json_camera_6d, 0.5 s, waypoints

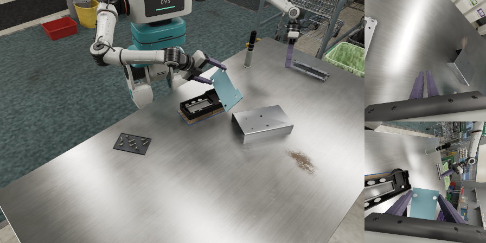R 152 -209 1290, 74 15 66, 60 -59 -54, 86. L 557 -296 1521, -8 97 24, -29 21 -94, 11. Base. Camera 1745, 1 -71 -70
{"right": {"position": [0.152, -0.209, 1.290], "rotation": [-0.300, -0.796, 0.526, 0.602, -0.586, -0.542], "gripper": 0.086}, "left": {"position": [0.557, -0.296, 1.521], "rotation": [0.954, 0.142, -0.262, -0.288, 0.207, -0.935], "gripper": 0.011}, "base": [0.000, 0.000, 0.000]}

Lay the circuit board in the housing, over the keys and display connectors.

{"right": {"position": [0.118, -0.178, 1.308], "rotation": [-0.691, -0.323, 0.647, 0.509, -0.852, 0.119], "gripper": 0.077}, "left": {"position": [0.654, -0.329, 1.585], "rotation": [0.835, 0.032, -0.549, -0.525, 0.344, -0.779], "gripper": 0.014}, "base": [0.000, 0.000, 0.000]}
